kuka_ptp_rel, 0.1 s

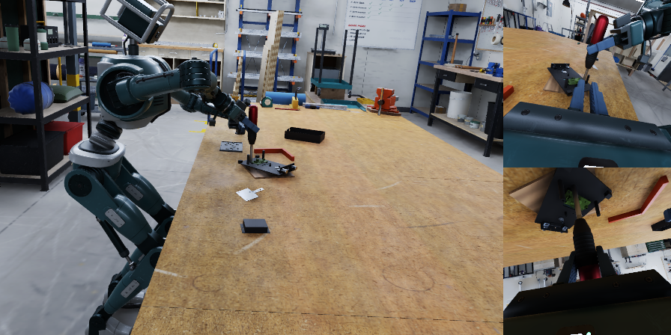R joints 110 36 -111 129 -139 71 -83, 486 -78 155, 79 14 -60, -18 98 0, 34. L joints 42 54 -57 105 -31 37 -85, 457 75 113, 18 -98 -6, -98 -18 5, 11. Torso joints 264. Base. Camera 434 -1713 511, 3 95 -30, 100 -1 6

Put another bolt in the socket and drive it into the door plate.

R: PTP_REL {A1 0.29, A2 0.15, A3 0.21, A4 -0.04, A5 0.47, A6 -0.07, A7 -0.33}
R: GRIP(0.1)
L: PTP_REL {A1 3.68, A2 1.95, A3 -3.61, A4 0.91, A5 -1.65, A6 -0.46, A7 7.92}
L: GRIP(10.4)
